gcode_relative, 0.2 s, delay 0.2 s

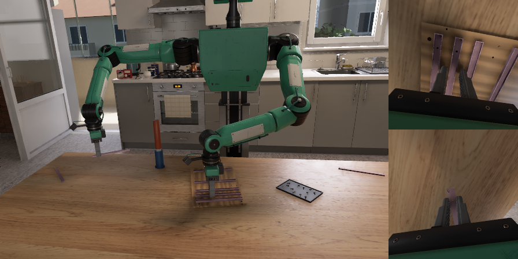R 384 -633 81, 1 0 -100, -85 -53 -1, 14. L 588 -64 27, 0 1 -100, -98 -20 0, 24. Base. Camera 1550 51 606, -93 -17 -32, -17 99 -4

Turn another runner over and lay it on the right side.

T1 G91 G1 X19.6 Y17.5 Z38.4 A-0.1 B0.4 C4.4 S11.6
T2 G91 G1 X0.8 Y1.9 Z35.3 A-8.7 B1.7 C11.2 S42.4
